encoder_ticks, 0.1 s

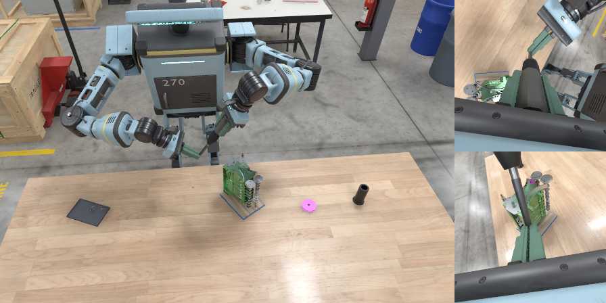R joints 79 34 -70 111 -99 45 -13, 456 33 263, 14 82 -55, 98 -18 -1, 1. L joints 113 41 -75 96 -63 86 -11, 473 124 405, -9 -49 -87, -93 -28 25, 31. Torso joints 475. Base. Camera 1338 77 1191, -69 6 -72, 9 100 0
2951,2438,1249,3311,917,2558,1905,1,3329,2519,1193,3139,1326,3026,1918,31,475,0,0,2048

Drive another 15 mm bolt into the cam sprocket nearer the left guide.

2936,2445,1252,3312,929,2521,1883,0,3331,2522,1182,3143,1329,3014,1915,0,476,0,0,2048
